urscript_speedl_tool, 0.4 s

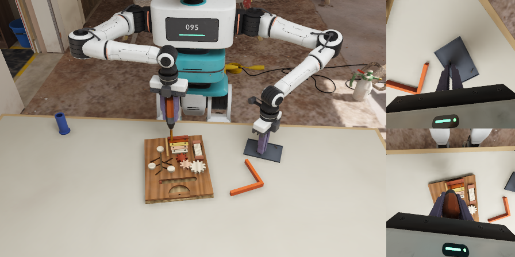R -85 811 998, 0 100 0, 97 1 -23, 33. L 277 944 955, -1 100 0, 65 1 76, 7. Base. Camera 975, 0 66 75, 100 0 0

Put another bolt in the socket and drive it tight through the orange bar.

speedl(in_tool([0.000, 0.000, 0.001, 0.00, 0.00, 0.00]), a=5) # right
rq_move(208) # right
speedl(in_tool([0.000, 0.000, 0.000, 0.00, 0.00, 0.00]), a=5) # left
rq_move(238) # left
set_base([0.000, 0.000, 0.000])
